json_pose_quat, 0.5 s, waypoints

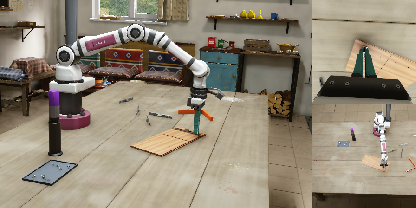R 530 52 784, -1 1 -100, -5 -100 -1, 5. Camera 752 -1339 1242, -26 93 -25, 96 28 4
{"arm": {"position": [0.530, 0.052, 0.784], "rotation": [0.006, -1.000, 0.027, 0.003], "gripper": 0.005}}

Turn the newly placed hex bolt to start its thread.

{"arm": {"position": [0.530, 0.052, 0.785], "gripper": 0.000}}
